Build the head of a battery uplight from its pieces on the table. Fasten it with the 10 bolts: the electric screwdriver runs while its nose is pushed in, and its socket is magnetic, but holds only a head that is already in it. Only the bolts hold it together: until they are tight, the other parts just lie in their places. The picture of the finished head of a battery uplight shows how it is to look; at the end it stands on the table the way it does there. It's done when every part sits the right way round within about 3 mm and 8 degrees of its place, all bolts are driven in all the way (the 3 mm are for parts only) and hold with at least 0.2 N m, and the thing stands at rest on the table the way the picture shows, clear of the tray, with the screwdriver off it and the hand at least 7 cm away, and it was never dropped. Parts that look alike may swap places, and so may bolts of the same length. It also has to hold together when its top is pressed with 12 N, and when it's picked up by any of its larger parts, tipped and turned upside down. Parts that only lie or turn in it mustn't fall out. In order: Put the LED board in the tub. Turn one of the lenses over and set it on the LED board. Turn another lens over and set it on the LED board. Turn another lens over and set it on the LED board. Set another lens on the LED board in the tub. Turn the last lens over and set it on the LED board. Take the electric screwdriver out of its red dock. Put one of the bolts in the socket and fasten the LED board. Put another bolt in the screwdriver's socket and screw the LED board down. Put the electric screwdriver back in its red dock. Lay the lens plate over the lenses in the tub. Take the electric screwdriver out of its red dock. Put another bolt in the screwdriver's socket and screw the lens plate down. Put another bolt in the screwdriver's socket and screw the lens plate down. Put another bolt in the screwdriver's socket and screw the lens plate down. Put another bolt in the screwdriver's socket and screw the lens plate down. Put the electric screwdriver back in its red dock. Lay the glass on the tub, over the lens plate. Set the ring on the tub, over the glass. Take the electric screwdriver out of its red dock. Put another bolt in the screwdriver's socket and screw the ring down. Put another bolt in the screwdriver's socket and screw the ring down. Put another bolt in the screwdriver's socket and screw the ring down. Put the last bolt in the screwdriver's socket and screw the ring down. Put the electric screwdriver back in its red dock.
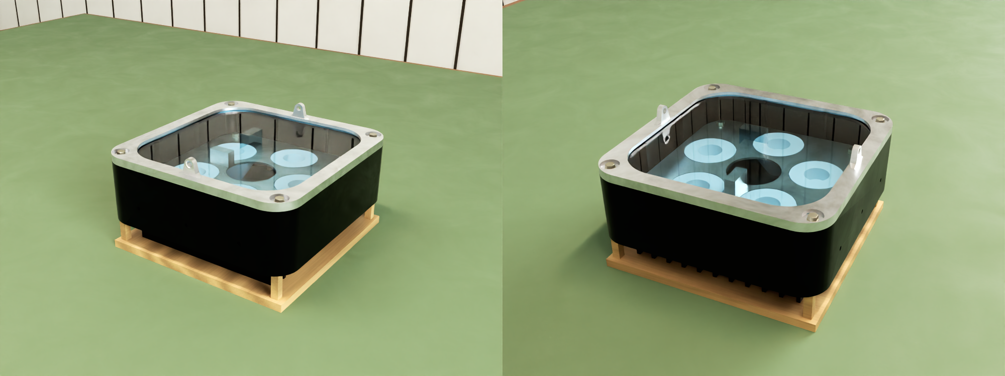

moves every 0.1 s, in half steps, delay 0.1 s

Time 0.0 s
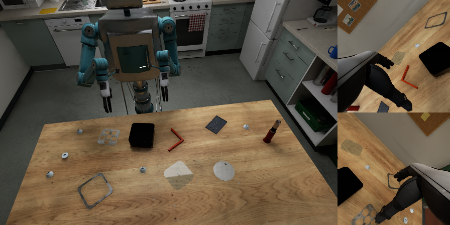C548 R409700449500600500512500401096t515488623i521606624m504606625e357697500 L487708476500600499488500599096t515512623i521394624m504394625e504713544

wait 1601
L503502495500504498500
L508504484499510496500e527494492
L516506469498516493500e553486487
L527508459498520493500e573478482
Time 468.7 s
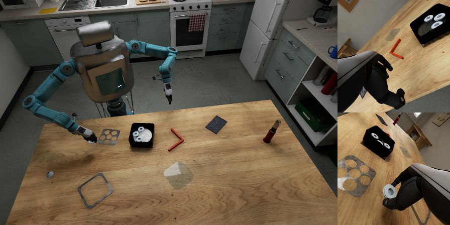C548 R370759425503600500596497471024t515520624i515573626m506544569e282715464 L492751504500600500471500596038t515489614i515417615m506456574e499714598

R542498513500508500500
R540500512500508500500
R540498512500510500500
R540498514500510500500
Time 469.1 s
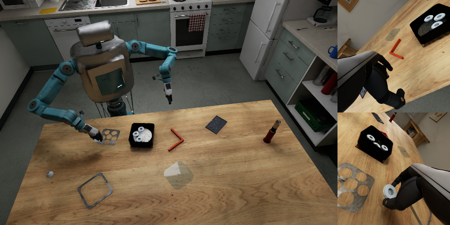C548 R378759427503600500594497465024t515520624i515573626m506544569e288720462 L492751504500600500471500596038t515489614i515417615m506456574e499714598

R540498512498510500500
R538498512498510500500
R538498512500510500500
R538498512500510500500
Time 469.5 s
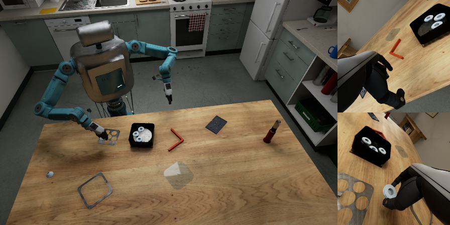C548 R387759430503600499591497458024t515520624i515573626m506544569e295725460 L492751504500600500471500596038t515489614i515417615m506456574e499714598

R540498512500510500500e537510491
R540498512500510500500
R540498512500510500500
R540498514500508500500
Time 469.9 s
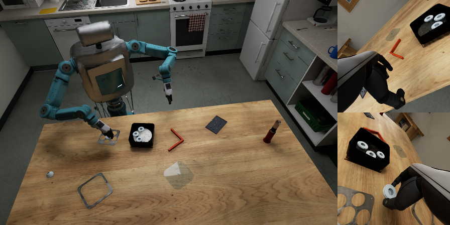C548 R396758433503600499587497451024t515520624i515573626m506544569e303728459 L492751504500600500471500596038t515489614i515417615m506456574e498714598

R538498514500508500500
R538498514500510500500
R540498514498510500500
R540498514498510500500
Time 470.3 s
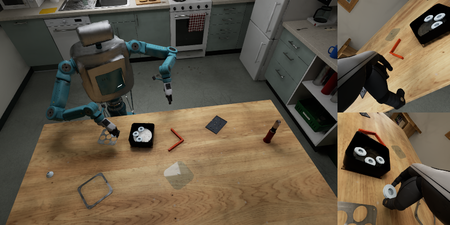C548 R404758436503600499583497445024t515520624i515573626m506544569e313731458 L492751504500600500471500596038t515489614i515417615m506456574e498714598

R538498512500510500500
R538498512500510500500
R540498512500510500500
R540500512500510498500
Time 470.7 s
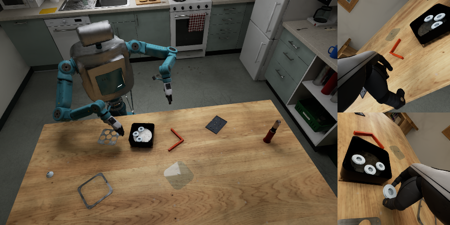C548 R413758438502600499579497439024t515520624i515573626m506544569e323733458 L492751504500600500471500596038t515489614i515417615m506456574e498714598

R538498512500510498500
R538498512500510500500
R540496512500510500500
R542498513498508500500
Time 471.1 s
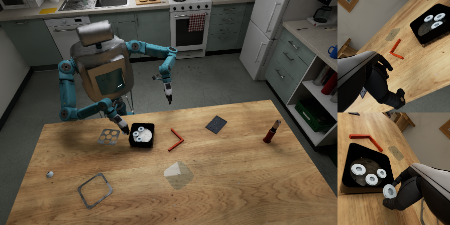C548 R422757441503600499574497433024t515520624i515573626m506544569e332734459 L492751504500600500471500596038t515489614i515417615m506456574e498714598

R542498513498508500500
R540498512500510500500
R540496512500510500500
R538498512500510500500
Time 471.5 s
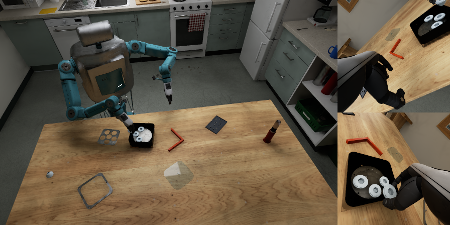C548 R431757443503600498569497428024t515520624i515573626m506544569e343734461 L492751504500600500471500596038t515489614i515417615m506456574e498714598

R538500514500510500500
R538500514500510500500
R540498512498510500500
R540498512498510500500
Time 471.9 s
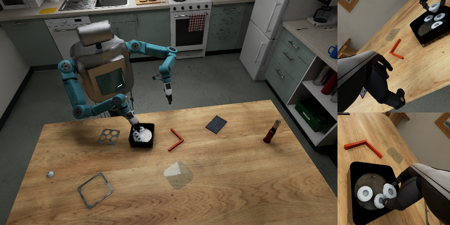C548 R439756446502600498563497422024t515520624i515573626m507544569e352733464 L492751504500600500471500596038t515489614i515417615m506456574e498714598

R540498512500510500500
R540498512500508500500e540484512
R540498512500508500500
R538498512500510500500
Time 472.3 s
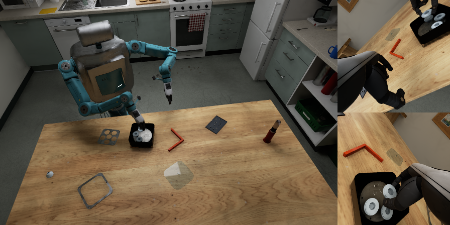C548 R448756449502600498558497418024t515520624i515573626m506544569e362731467 L492751504500600500471500596038t515489614i515417615m506456574e498714598

R534504511500510498500e531478508
R526514511499508498500e521478497
R519524507e512484495
R510534502500502500500e503492495
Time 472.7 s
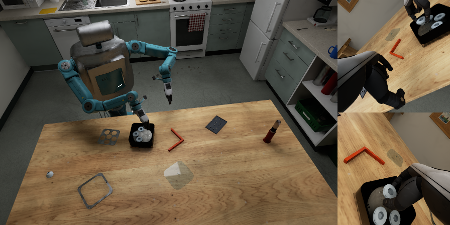C548 R455758451502600497552496415024t515520624i515573626m506544569e369726469 L492751504500600500471500596038t515489614i515417615m506456574e498714598

R504536501e497496495
R498530500
R498518500e495498495
hold
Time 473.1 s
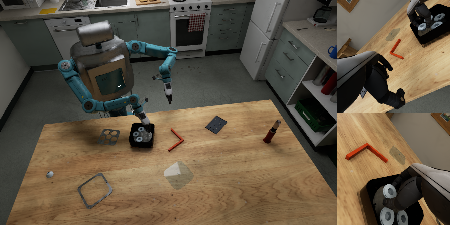C548 R455765451502600497552497414024t515520624i515573626m506544569e369726468 L492751504500600500471500596038t515489614i515417615m506456574e499714598

R500500500
hold
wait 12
Rt501503499
hold
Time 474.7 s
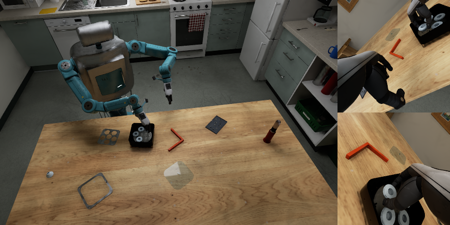C548 R455765451502600497552497414024t515520624i515573626m506544569e369725467 L492751504500600500471500596038t515489614i515417615m506456574e499714598

hold
Rt500503500
hold
hold
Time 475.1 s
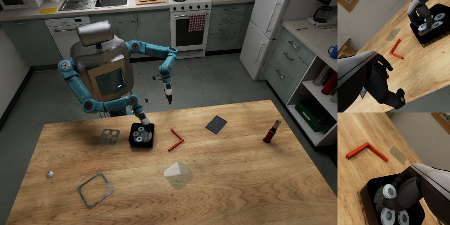C548 R455765451502600497552497414024t516520624i515573626m506544569e369725467 L492751504500600500471500596038t515489614i515417615m506456574e499714598

hold
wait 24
Rt499504499
hold
R500502500
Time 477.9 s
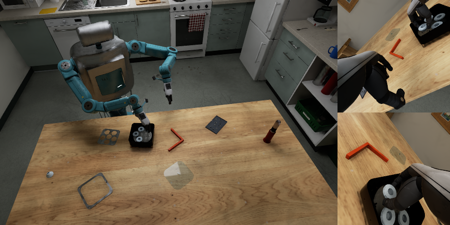C548 R455765451502600497552497414024t515520624i515573626m506544569e369725467 L492751504500600500471500596038t515489614i515417615m506456574e499714598

R500506500t500503500
R502510499502500500500
R502516499t501502500i501497499
R502520499e500496498
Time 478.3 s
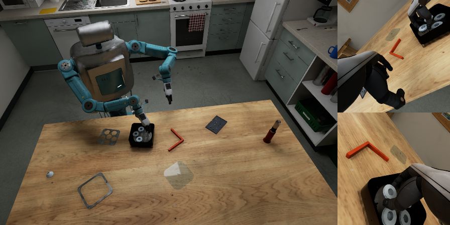C548 R456767451502600498551498414024t515520624i515573626m506544569e369725468 L492751504500600500471500596038t515489614i515417615m506456574e499714598

R502518499i500498500m500500501
R500512498e501492494
R500508500502500500500i500498500
hold
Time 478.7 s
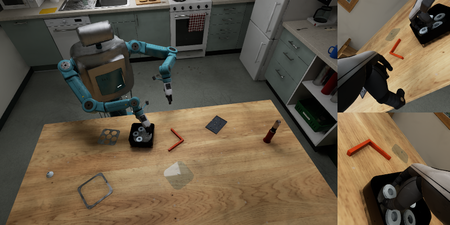C548 R456771451502600498552498414025t515519624i515573626m506544569e369725467 L492751504500600500471500596038t515489614i515417615m506456574e498714598

R500502500
hold
hold
R500500500
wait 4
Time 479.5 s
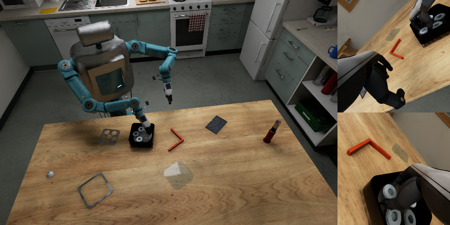C548 R456771451502600499552498414024t515519624i515573626m506544570e369724467 L492751504500600500471500596038t515489614i515417615m506456574e499714598

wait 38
Rt500501500i500499500
Rt499500500i500499500
Rt500499500i500501500
Rt500498500i500502500
Rt500497500i500503500
Rt500497500i500503500
Ri500504500m500500502
Rm500500503
Rm500500503
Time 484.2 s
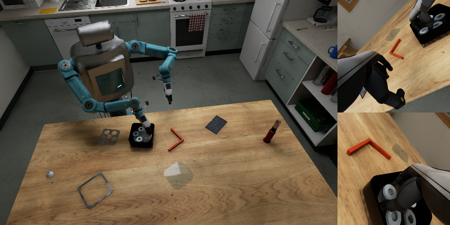C548 R456771451502600499552498414030t515516624i515577626m506544570e369724467 L492751504500600500471500596038t515489614i515417615m506456574e499714598

Rm500500503
hold
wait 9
R500496500
R500490500
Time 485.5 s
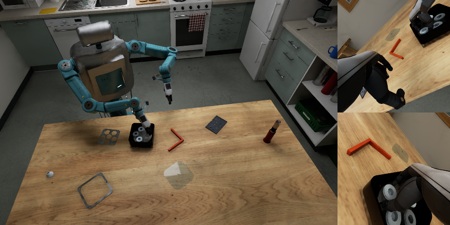C548 R456771451502600499552498414031t515515624i515579626m506544574e369724467 L492751504500600500471500596038t515489614i515417615m506456574e499714598

R498476501
R498462501
R500450502
R500444502
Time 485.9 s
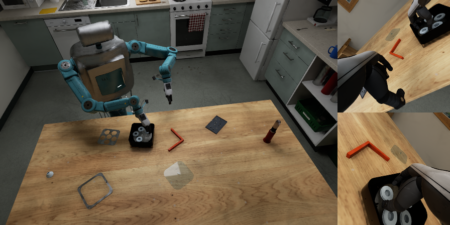C548 R456766451502600499552498414031t515515624i515579626m506544574e369723466 L492751504500600500471500596038t515489614i515417615m506456574e499714598

R500450502
R500464500
R500482500
hold
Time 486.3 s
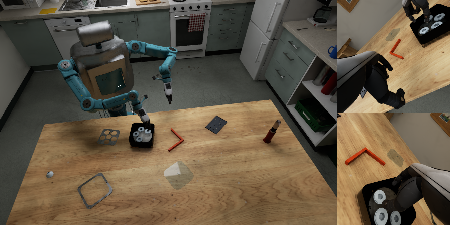C548 R456756451502600499552498414031t515515624i515579626m506544574e370719464 L492751504500600500471500596038t515489614i515417615m506456574e499714598

hold
R500500500
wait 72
Rt500497500i500504500
Rt500489501i500512501
Rt500480500i500518500
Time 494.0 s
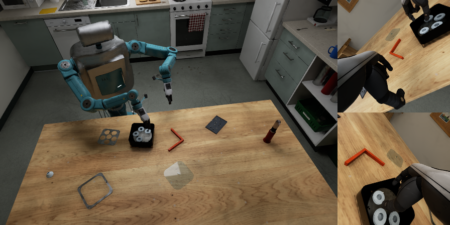C548 R456755451502600499552498414034t515514625i515582626m506544574e370719464 L492751504500600500471500596038t515489614i515417615m506456574e499714598

Rt500479499i500521498
Rt500483497
Rt500491498
hold
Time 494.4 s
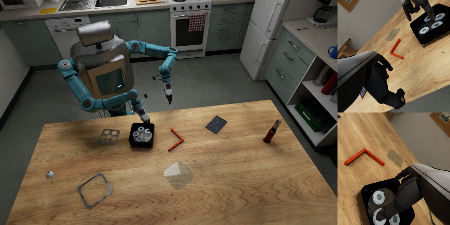C548 R456755451502600499552498414069t515490623i515604624m506544574e370719464 L492751504500600500471500596038t515489614i515417615m506456574e499714598

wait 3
Lt500501501i500499501
Lt501505505i500494506
Lt503512509i500486509
Lt499518509i500484508
Lt497516504i501488503
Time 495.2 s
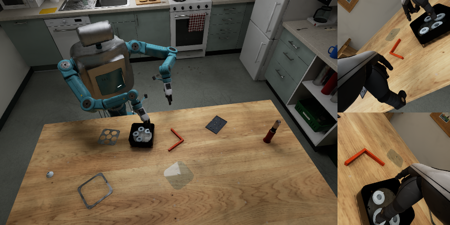C548 R456755451502600499552498414072t515488623i515605624m506544574e370719464 L492751504500600500471500596048t517495619i514409621m506456574e499714598

Lt500509501i501493500
Lt500505499i501497499
hold
hold
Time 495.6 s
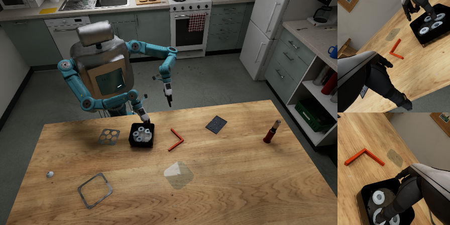C548 R456755451502600499552498414072t515488623i515605624m506544574e370719464 L492751504500600500471500596070t516512623i515397625m506456574e499714598

hold
B500499498
B502494489
R500500500 B505486475
B507477459
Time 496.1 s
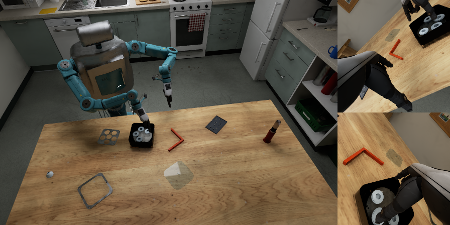C548 R454755450502600499550498414072t515488623i515605624m506544574e368719463 L491751502500600500473500596071t515513623i516397625m506456574e498714596

B508469447
B510464438
B510462433
B510462432
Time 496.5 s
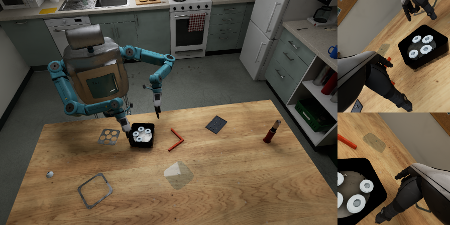C548 R425755428501600499536498407072t515488623i515605624m506544574e343719455 L469751474500600500488500599071t515513623i516397625m506456574e492714565

B510464436
B509468443
B507473453
B505481465
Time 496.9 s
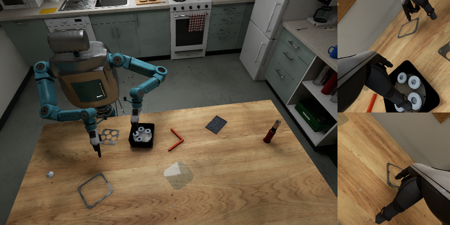C548 R384755407502600499517498401072t515488623i515605624m506544574e309719450 L436751443500600500508500600071t515513623i516397625m506456574e477714528

B503490481
hold
hold
hold
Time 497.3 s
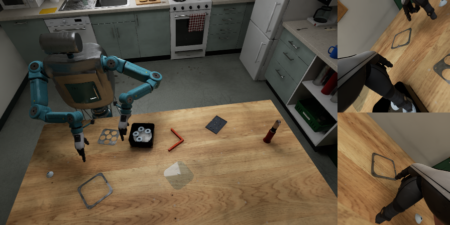C548 R368755402501600499510498401072t515488623i515605624m506544574e297719450 L424751434501600500515500599071t515513623i516397625m506456574e470714517

hold
hold
hold
hold
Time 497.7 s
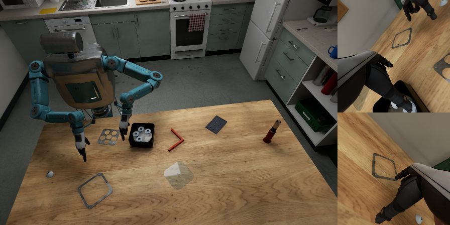C548 R369755403501600498510498401072t515488623i515605624m506544574e297719451 L424751435500600500515500599071t515513623i516397625m506456574e470714517

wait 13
R498500500t500508502i500493502 L498500500t500498501i500499500
R486504497500500498500t500513502i500487502 L490502498506500508500
R470510490501500496500t500515500i500485498 L479504493512502518500t500497501i500501501
R445518480501500494500t500512496i500489495 L461508484522502528500t500497501i500503501
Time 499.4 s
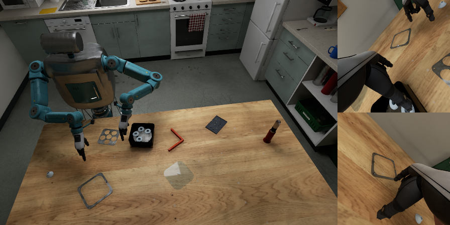C548 R367756402502600499510498401057t515497625i515595626m506544574e296719450 L423752435496600503515497599070t515511623i516396624m506456574e470714516

R425526470502498492500t500509491i500491488 L446512478529500539500t500497501i500504501
R413530467503498488500t501511484i500493488 L436516475534498546500t500497501
R409530466501500488500i500496492e411518510 L434518475536496546500t500490502i500508502m500500498
R409530466501500490500i500497494 L434518477536494544500t500481503i500518503m500500497
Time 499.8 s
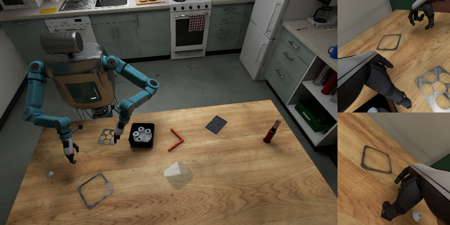C548 R351761396509600500511499401035t516513613i515581613m506544574e281724451 L410754431467591525518480596064t515507625i516401626m506456574e464721506

R409530466502498490500t499502500i500496498m500500499 L432518476536490544500t500480502i500519502m500500497
R409530468503500488500t500505500i501493497m500500497 L430520476537488542500t501477501i501523501m500500497
R409528466503500488500t500500499i500500498m499500500 L432520474537484540500t501482499i501517499m500500497
R411530469503498488500i500502499m500500501 L434520477535482540500t501486498i501513498m500500497
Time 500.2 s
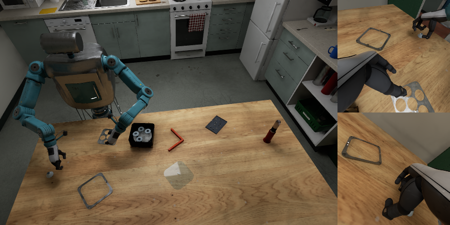C548 R331768389517599501511499401027t516517609i516575609m506544572e263727455 L393757426439565544521460589027t516482627i516426629m506456570e453729495

R413532469502500490500m500500502e441496520 L433520481536480538500t499508497i499490497m500500502
R413530469501500490500 L432520485538478537500t499518498i499481498m500499504
R415528470502500490500 L429520486539476535500t499497499i498499499m500500505
R434522477502500492500 L427520485537472532500t499494499i499506499
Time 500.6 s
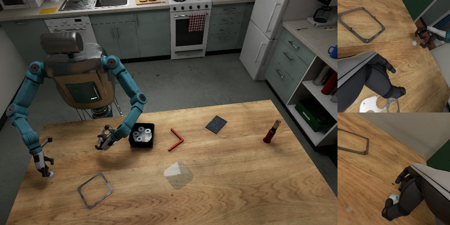C548 R312774383524597503512500401031t516516607i516578608m506544574e251726460 L378760423418531547523441578034t515487625i516419626m506456572e442736490

R458514485 L429520486536470530500t500503500i500498500m500501502
R483508494499500498500 L431520486537468526500t500514500i500487500
R494504499 L431518488537466524500t500502500i500499500
L429516488535464524500t500501500i500500499
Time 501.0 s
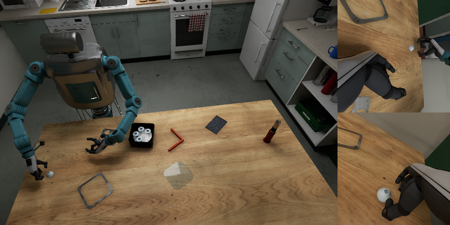C548 R305777380528596503512500401031t516515607i516578608m506544574e247726462 L362763419405500531521425563037t515488625i515417626m506456574e432743490

L427518487536464522500t500501500i500499500
L427518487535464517500i500496500
L433516489531464514500
L450512493524470510500e480514515
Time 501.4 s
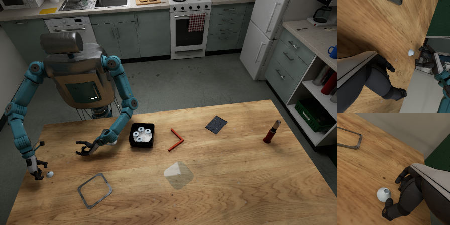C548 R305777380528596503512500401031t516515607i516578608m506544574e247726462 L346766415402481503518414547037t515489625i515417626m506457574e423750495

L468506496517480506500
L485502496508490502500
L494502499
hold
